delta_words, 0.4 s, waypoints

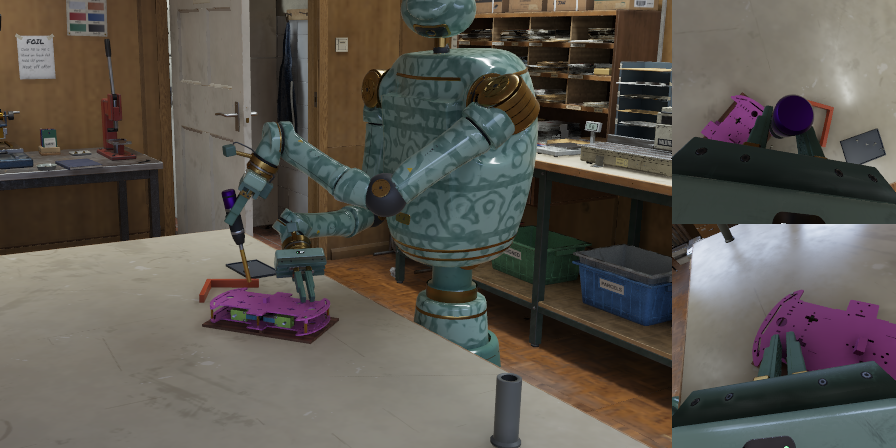R -60 563 1722, 20 55 -81, -97 0 -24, 9. L -235 408 1816, -52 85 -4, -7 0 100, 32. Base. Camera 626, 0 23 97, 100 -1 0

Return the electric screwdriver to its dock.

R down 4 away 1 tipaway 1 open 1 L up 1 tipaway 0 close 32 B500500500
